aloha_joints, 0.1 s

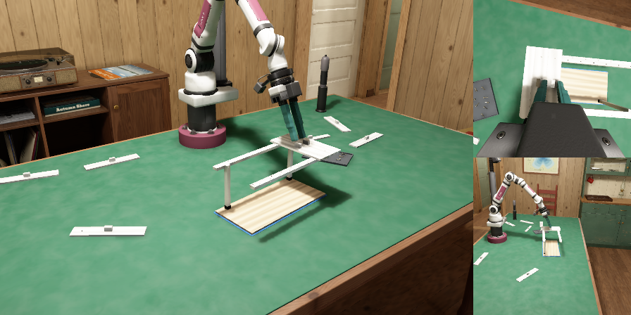R joints -1 23 110 1 25 -20, 474 15 167, 43 5 -90, 13 -99 1, 20. Camera 1231 -710 570, -75 52 -41, 57 82 0
[-0.011, 0.398, 1.922, 0.010, 0.434, -0.341, 0.25]

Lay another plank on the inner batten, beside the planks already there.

[-0.094, 0.380, 1.914, -0.001, 0.504, -0.423, 0.25]
